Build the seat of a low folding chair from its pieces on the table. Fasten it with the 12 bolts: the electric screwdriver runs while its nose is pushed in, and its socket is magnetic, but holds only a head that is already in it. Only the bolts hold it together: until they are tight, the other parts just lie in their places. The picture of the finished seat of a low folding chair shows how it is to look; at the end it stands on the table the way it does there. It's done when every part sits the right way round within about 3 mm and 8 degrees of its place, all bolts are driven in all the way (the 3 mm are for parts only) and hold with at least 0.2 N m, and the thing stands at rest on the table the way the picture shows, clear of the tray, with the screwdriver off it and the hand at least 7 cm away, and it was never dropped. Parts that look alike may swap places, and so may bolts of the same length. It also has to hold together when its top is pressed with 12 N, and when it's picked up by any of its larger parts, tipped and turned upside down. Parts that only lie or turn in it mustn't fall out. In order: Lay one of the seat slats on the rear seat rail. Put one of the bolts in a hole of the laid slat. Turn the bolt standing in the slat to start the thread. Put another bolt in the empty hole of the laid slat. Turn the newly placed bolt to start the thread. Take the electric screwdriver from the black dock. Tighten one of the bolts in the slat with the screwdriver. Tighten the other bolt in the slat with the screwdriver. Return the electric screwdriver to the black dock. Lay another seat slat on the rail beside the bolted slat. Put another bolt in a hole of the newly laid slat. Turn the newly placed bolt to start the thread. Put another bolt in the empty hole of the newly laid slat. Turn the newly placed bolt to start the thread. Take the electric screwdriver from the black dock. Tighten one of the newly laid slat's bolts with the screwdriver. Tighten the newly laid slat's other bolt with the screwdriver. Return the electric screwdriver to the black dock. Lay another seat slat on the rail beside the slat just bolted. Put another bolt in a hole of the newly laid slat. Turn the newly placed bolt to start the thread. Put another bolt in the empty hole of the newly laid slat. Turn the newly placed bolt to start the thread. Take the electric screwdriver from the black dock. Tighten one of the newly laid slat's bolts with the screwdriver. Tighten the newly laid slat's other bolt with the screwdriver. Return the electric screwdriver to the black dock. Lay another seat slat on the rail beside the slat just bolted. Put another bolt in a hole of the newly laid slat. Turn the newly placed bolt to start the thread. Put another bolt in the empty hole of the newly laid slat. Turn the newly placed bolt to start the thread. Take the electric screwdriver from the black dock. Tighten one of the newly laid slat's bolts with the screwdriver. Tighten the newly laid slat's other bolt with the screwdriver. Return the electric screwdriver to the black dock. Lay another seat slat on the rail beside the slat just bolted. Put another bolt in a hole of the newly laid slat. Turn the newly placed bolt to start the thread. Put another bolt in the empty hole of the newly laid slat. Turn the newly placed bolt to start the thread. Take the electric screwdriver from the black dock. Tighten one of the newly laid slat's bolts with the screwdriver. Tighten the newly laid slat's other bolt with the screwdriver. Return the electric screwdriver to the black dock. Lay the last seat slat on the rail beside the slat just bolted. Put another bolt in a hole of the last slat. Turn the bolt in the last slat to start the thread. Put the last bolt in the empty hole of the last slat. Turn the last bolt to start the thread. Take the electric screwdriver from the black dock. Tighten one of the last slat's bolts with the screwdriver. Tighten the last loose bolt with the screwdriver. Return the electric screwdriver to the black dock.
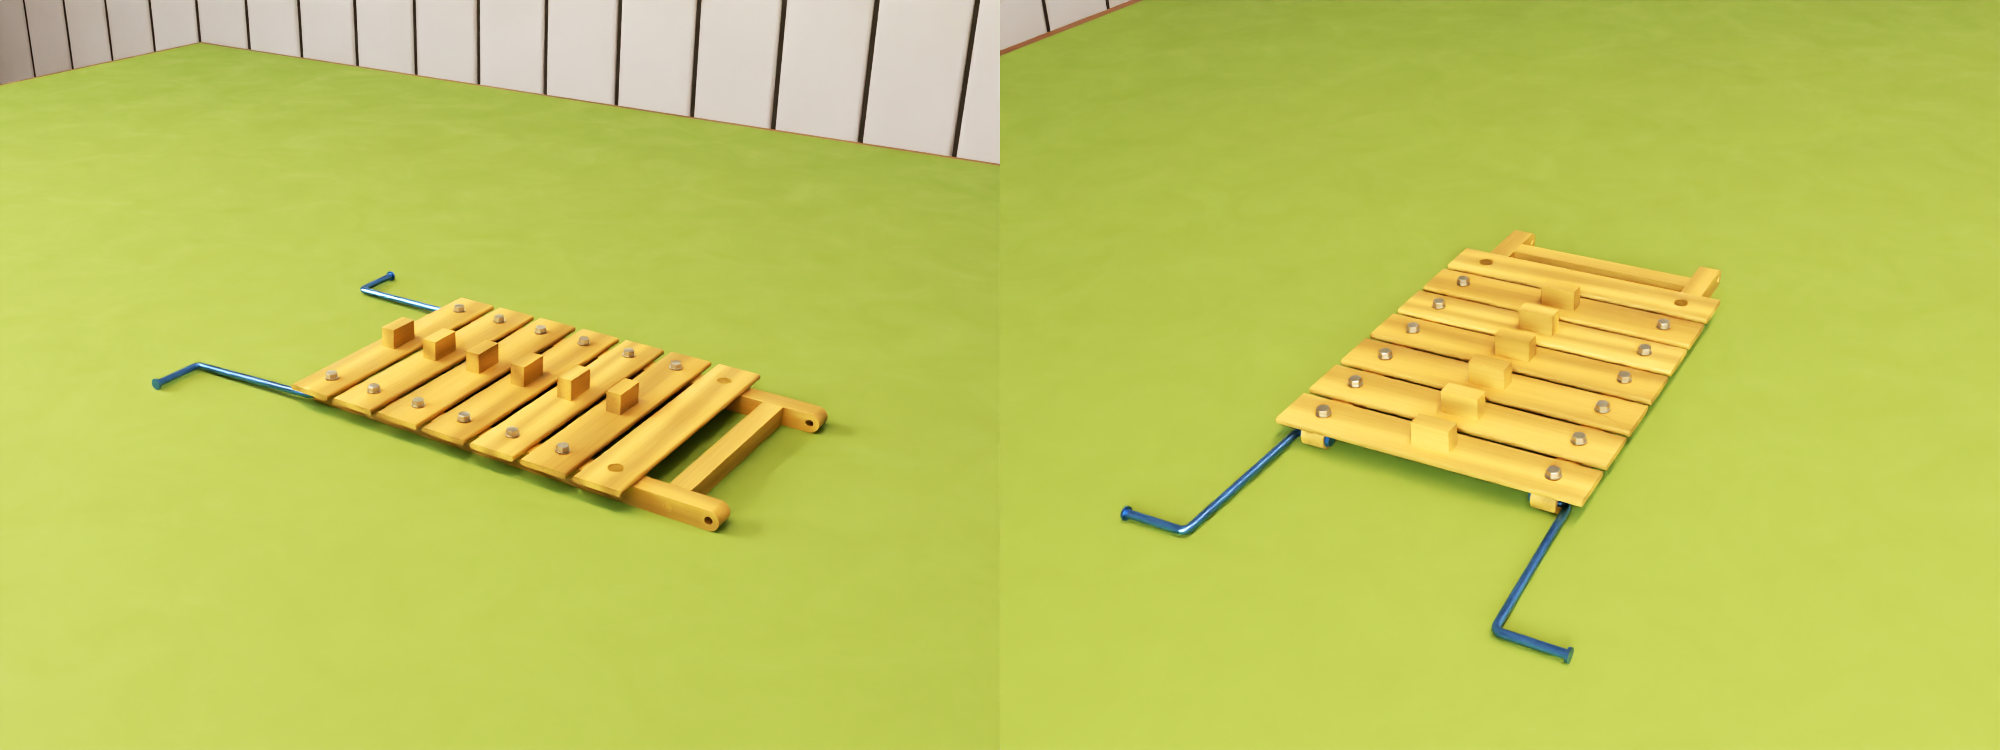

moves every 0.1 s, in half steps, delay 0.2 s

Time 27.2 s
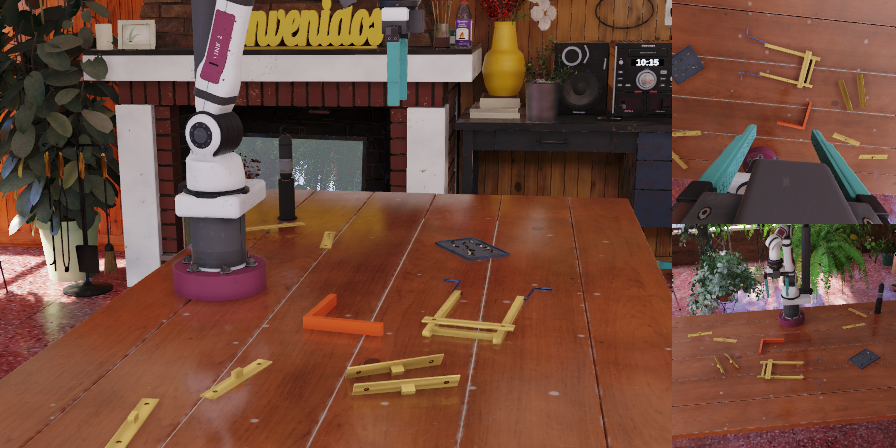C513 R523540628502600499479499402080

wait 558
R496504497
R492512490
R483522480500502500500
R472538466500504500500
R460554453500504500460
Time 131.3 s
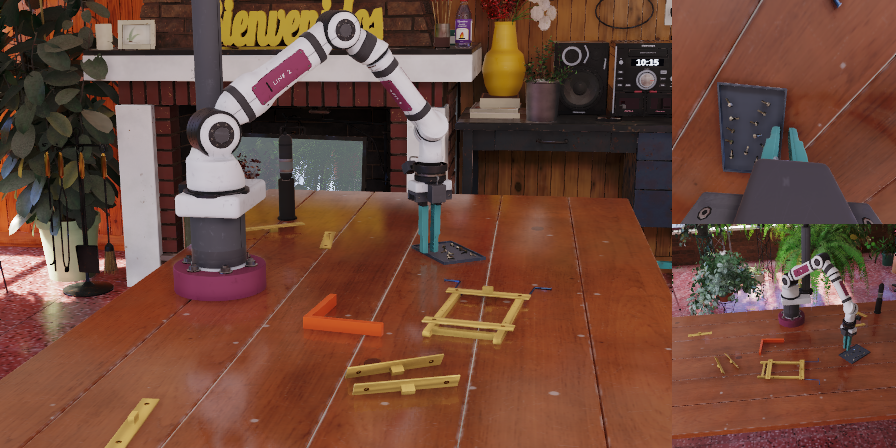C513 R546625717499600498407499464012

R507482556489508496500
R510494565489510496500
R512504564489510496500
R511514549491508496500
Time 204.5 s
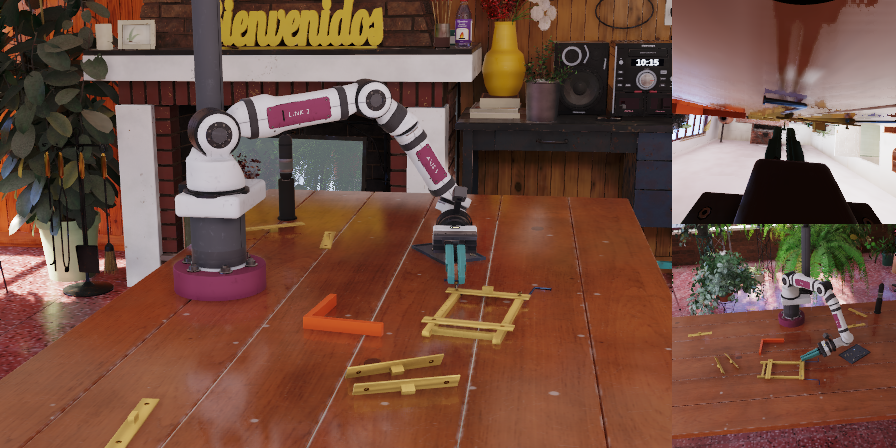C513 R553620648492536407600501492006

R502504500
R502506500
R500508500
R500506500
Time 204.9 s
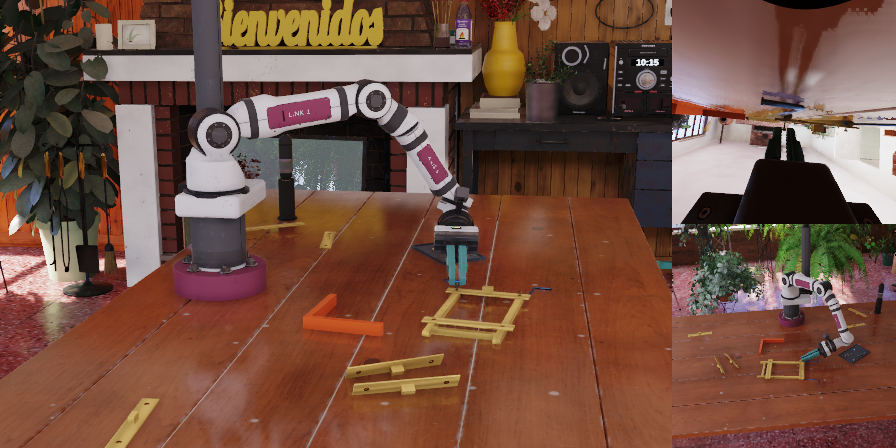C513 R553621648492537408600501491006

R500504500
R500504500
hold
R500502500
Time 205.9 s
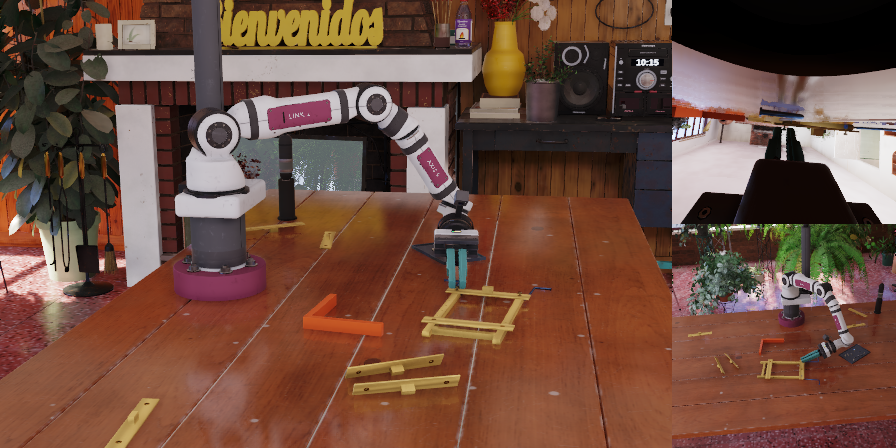C513 R553622648492537407600501492006

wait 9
R500504500
hold
hold
hold
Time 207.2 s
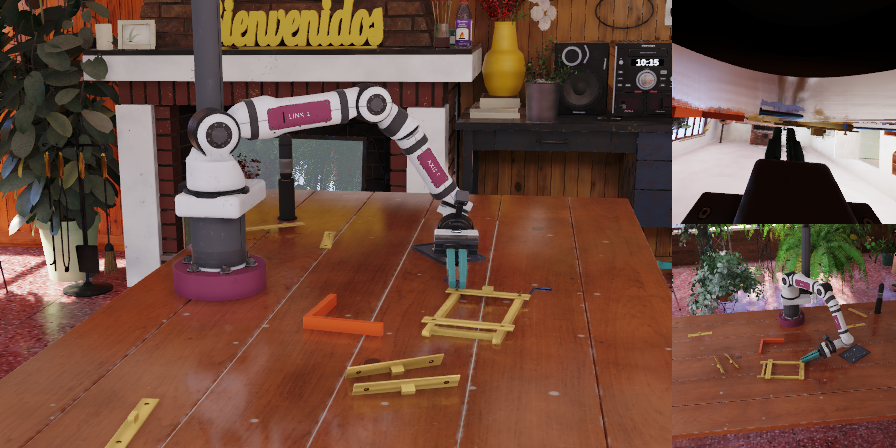C513 R553622648492537407600501492006

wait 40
R500502500
hold
hold
hold
R500500500
R500500500500500500510
hold
hold
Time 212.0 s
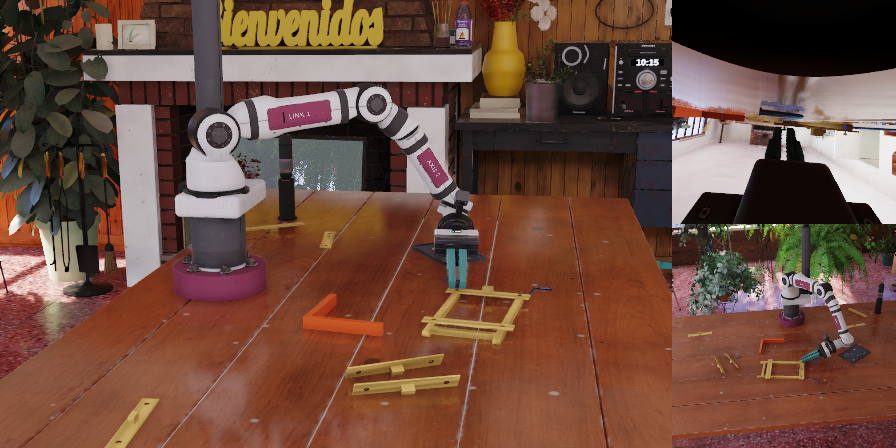C513 R553622648492537407600501492007

hold
R500502500
R500500500
hold
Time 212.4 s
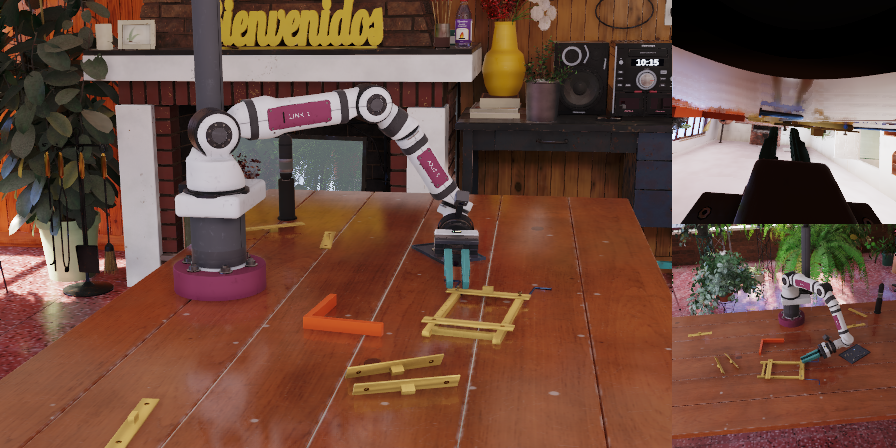C513 R553622648492537407600501492016

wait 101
R500498500
R498496500
R498492500
R500490502
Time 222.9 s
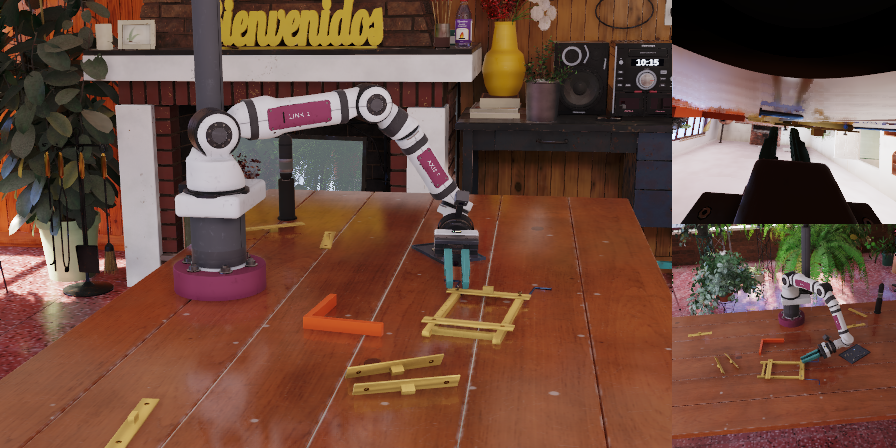C513 R553622648492537407600501492016

R500488500506498501500
R500488498512498500504
R500490498526496501500
R500494498540492502500
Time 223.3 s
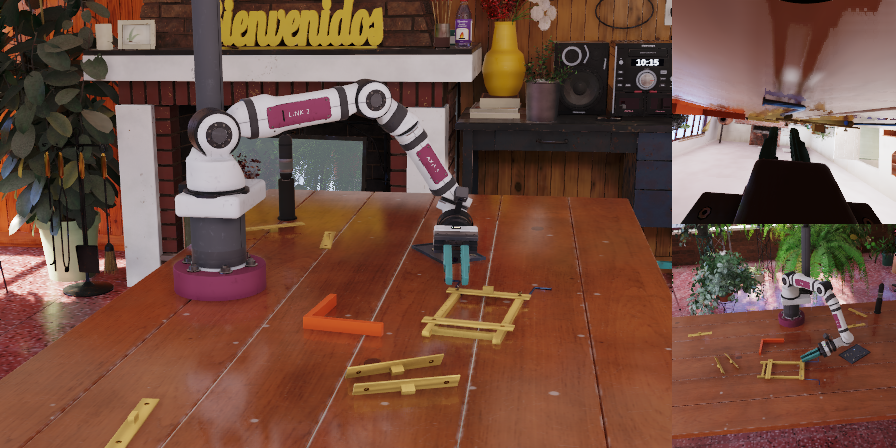C513 R553620648493540408600502493016

R500500498556490503500
R500506500571488504500
R499506504579488503500
R501506506581488504500
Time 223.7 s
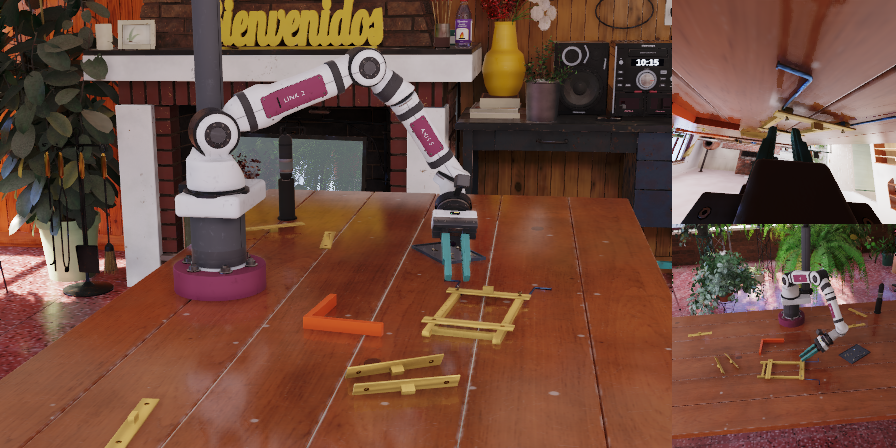C513 R553620647497568426600505500020

R501504506577486503500
R501500504571488502500
R502502502557490501500
R502506502543492500500
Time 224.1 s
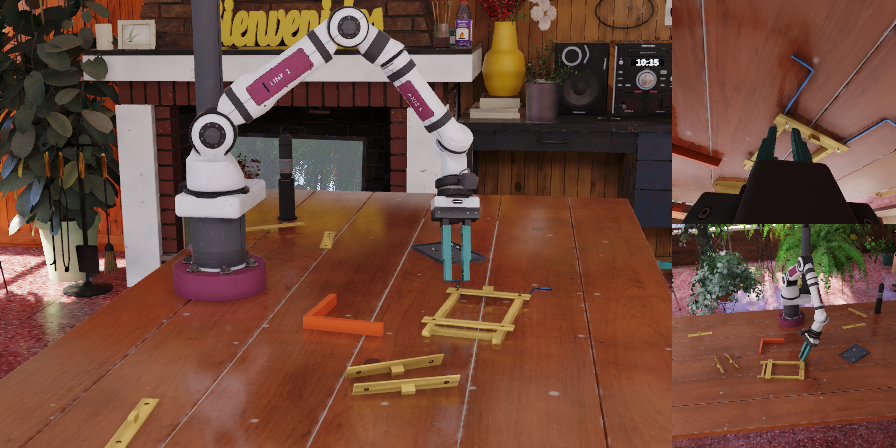C513 R553621648500597474599503512020

R502508500527494499500
R502510500514498501500
R500512500506500501500
R500512502
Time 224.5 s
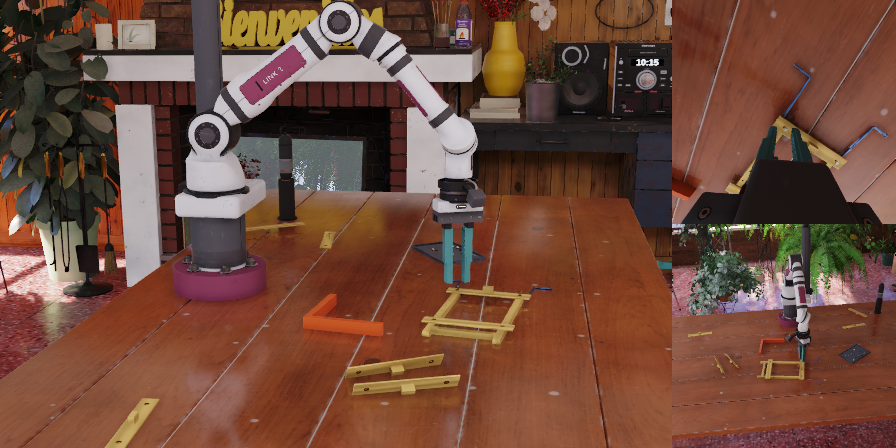C513 R554622648501600500598499517020

hold
R500502500
hold
hold
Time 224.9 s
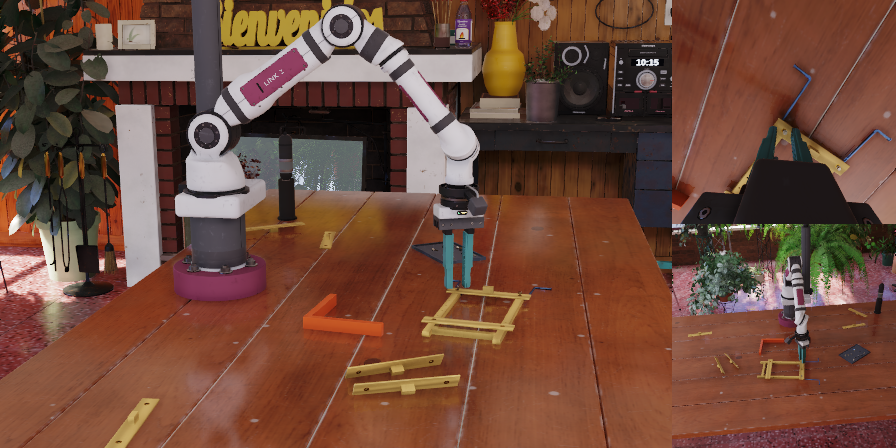C513 R554624648500600502598499517020

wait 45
R500502500
R500504500
R500506500500500500497
hold
hold
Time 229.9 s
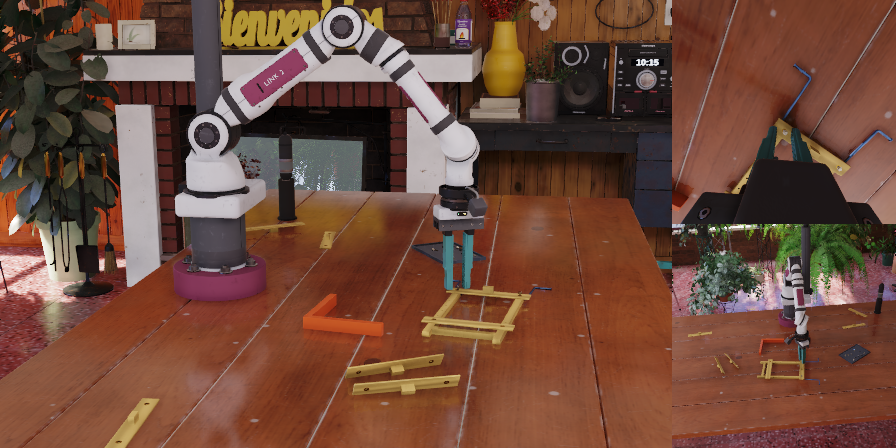C513 R554625648500600502598499517020

R500500500500500500497
hold
R500500500500500500497
hold
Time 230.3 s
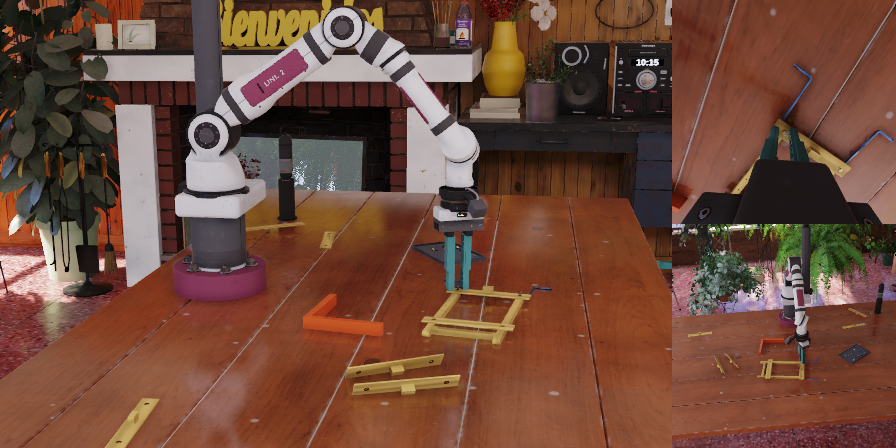C513 R554625648500600502598499517014

R500500500500500500497
hold
R500500500500500500497
hold
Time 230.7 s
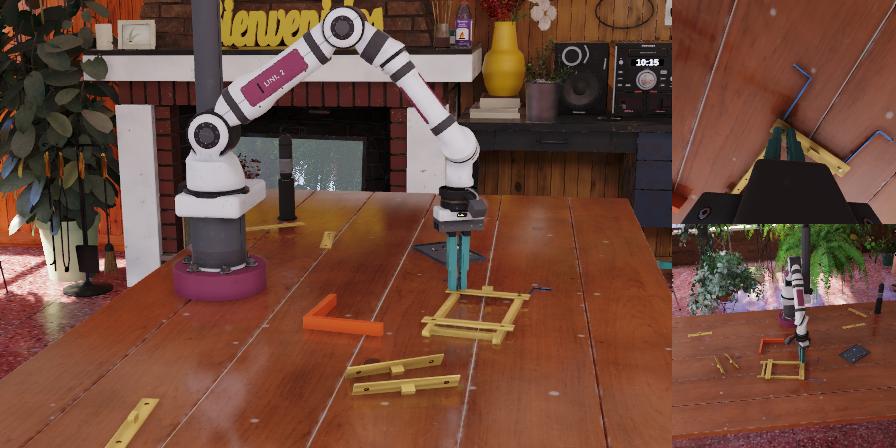C513 R554625648500600502598499517007

hold
R500500500500500500507
hold
hold
hold
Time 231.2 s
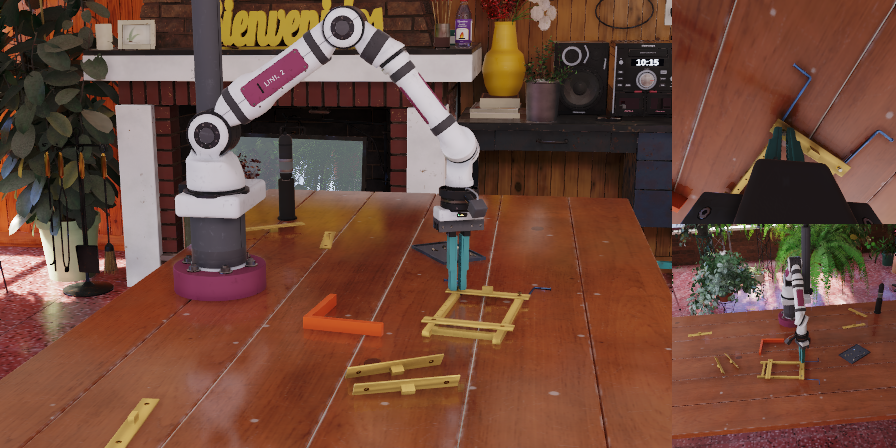C513 R554625648500600502598499517006

hold
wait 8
R500502500
hold
hold
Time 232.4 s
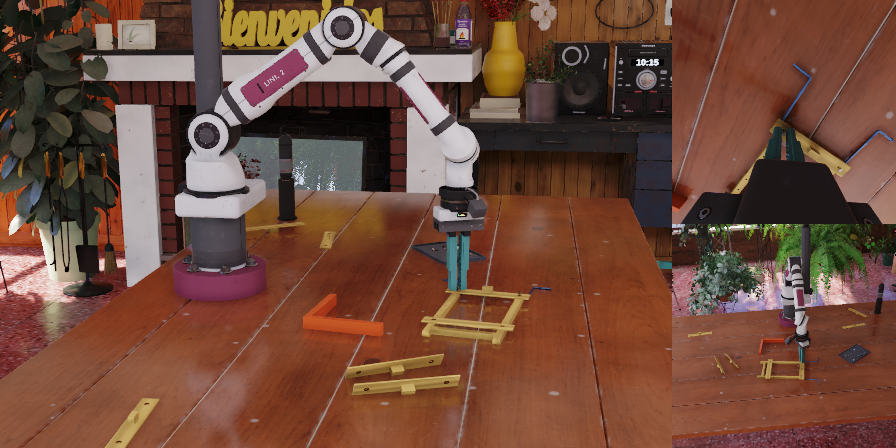C513 R554625648500600502598499517006

hold
R500504500
hold
hold
hold
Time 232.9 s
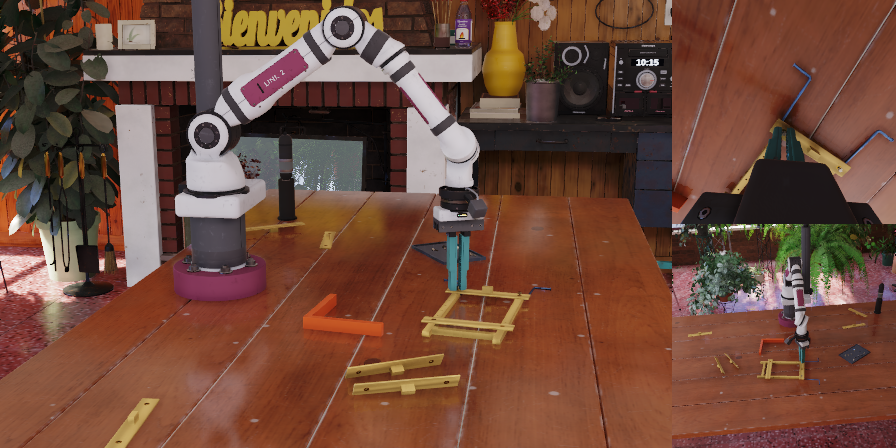C513 R554626648500600502598499517006

hold
hold
R500502500500500500514
R500502500500500500510
hold
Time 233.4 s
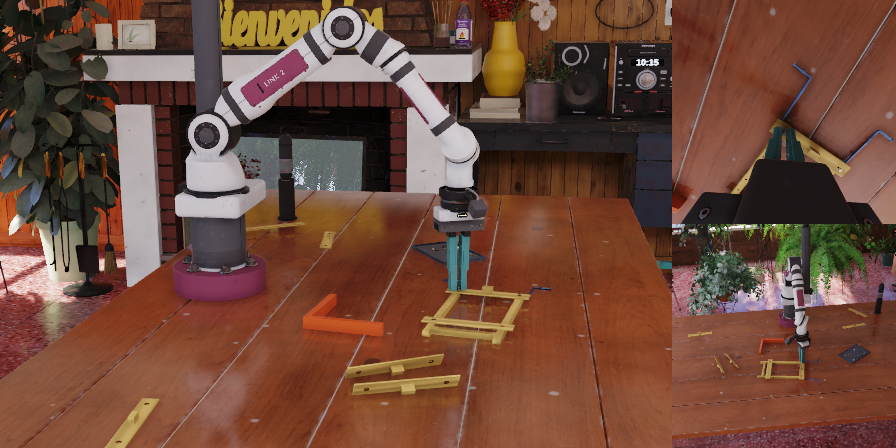C513 R554626648500600502598499517006

R500500500
hold
hold
hold
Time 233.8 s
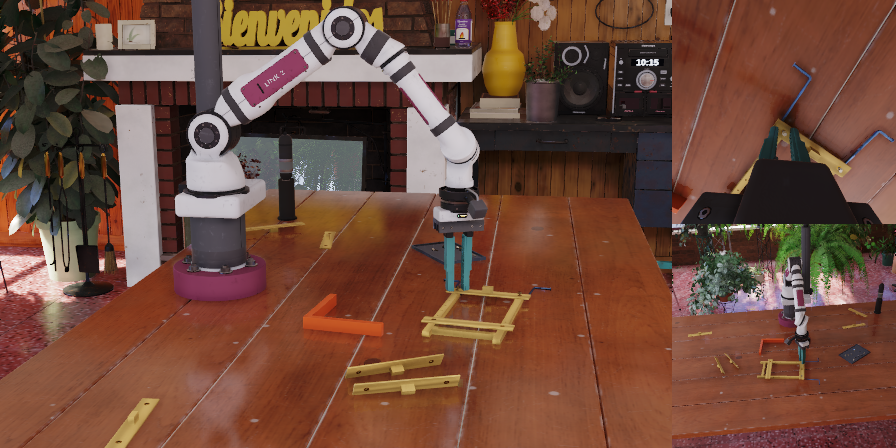C513 R554626648500600502598499517016

hold
hold
hold
hold
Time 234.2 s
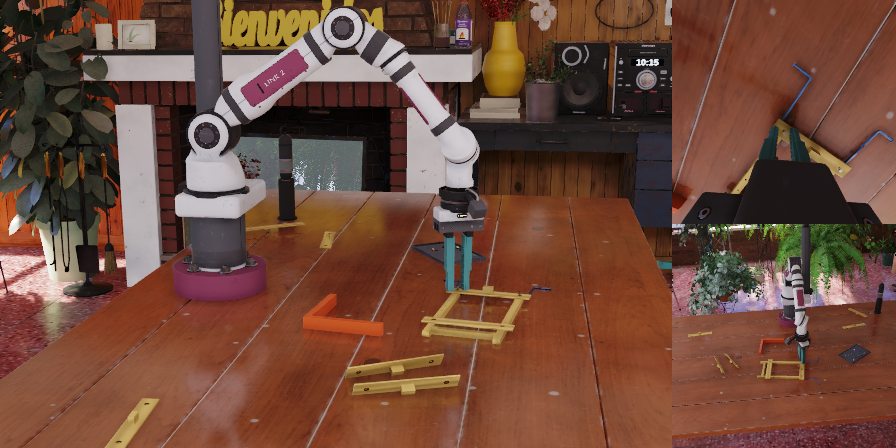C513 R554626648500600502598499517016

hold
hold
hold
hold
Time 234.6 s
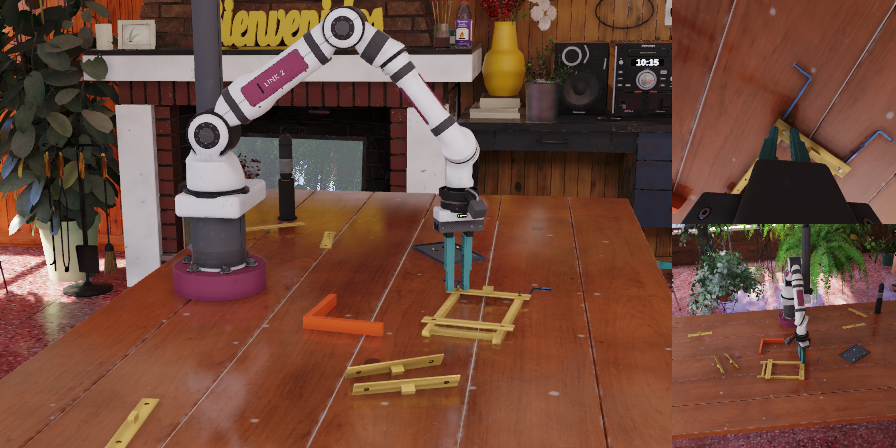C513 R554626648500600502598499517016

hold
hold
hold
hold
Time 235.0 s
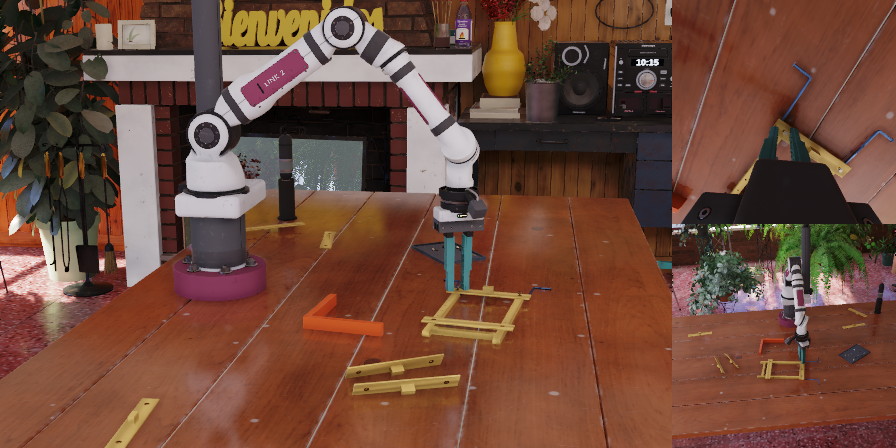C513 R554626648500600502598499517016

hold
hold
hold
hold
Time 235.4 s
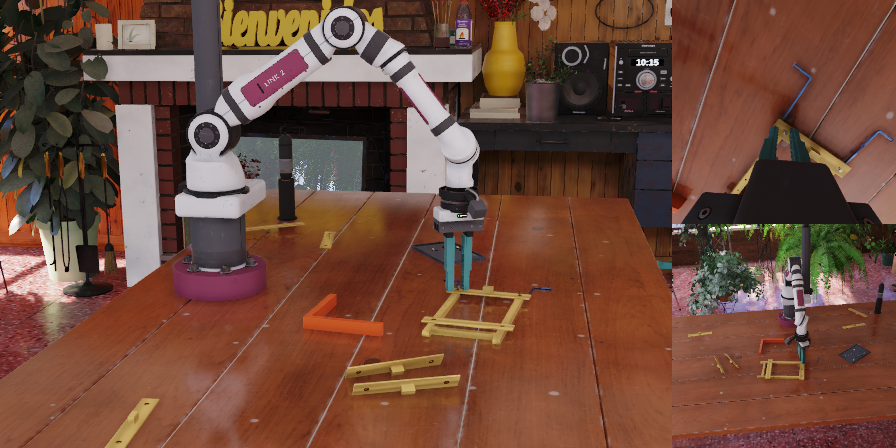C513 R554626648500600502598499517016

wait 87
R498498500
R498496500500500500497
hold
hold
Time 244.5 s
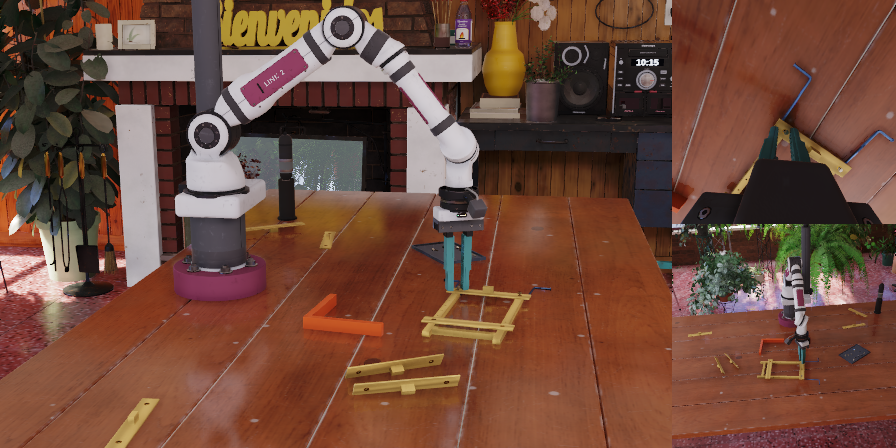C513 R553625648501600502598499517016

R500500500500500500497
hold
R500500500500500500497
hold
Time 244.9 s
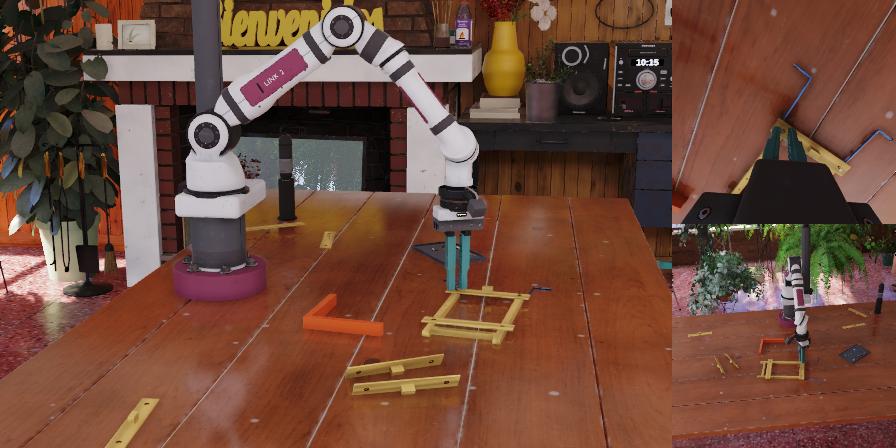C513 R553625648500600502598499517010

hold
hold
R500500500500500500497
hold
hold
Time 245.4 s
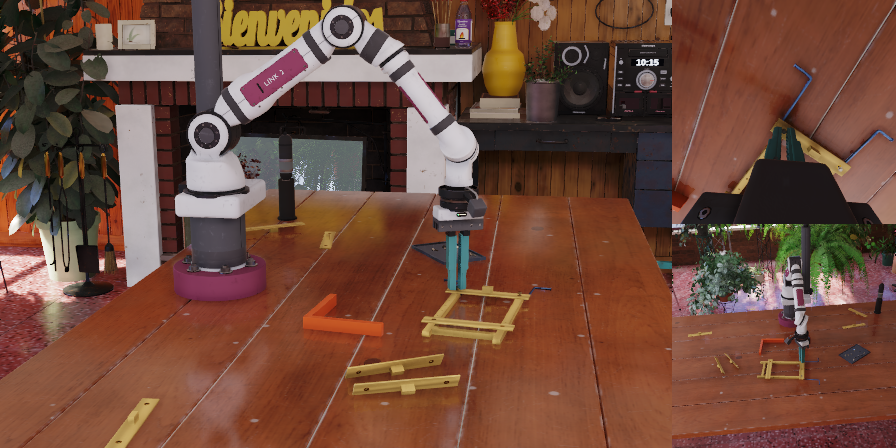C513 R553625648500600502598499517006

hold
hold
hold
R500502500
hold
hold
hold
R500504500
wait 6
R500502500500500500510
hold
hold
R500500500
hold
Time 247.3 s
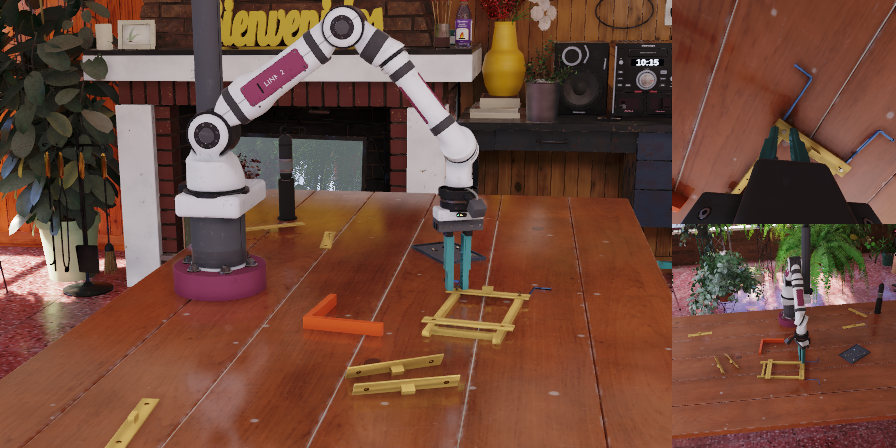C513 R553625648500600502598499517016

hold
hold
hold
hold
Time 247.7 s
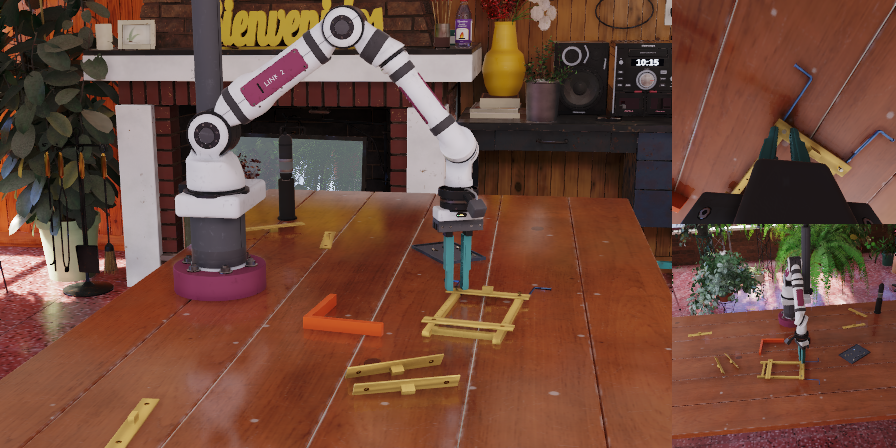C513 R553625648500600502598499517016

hold
hold
hold
hold
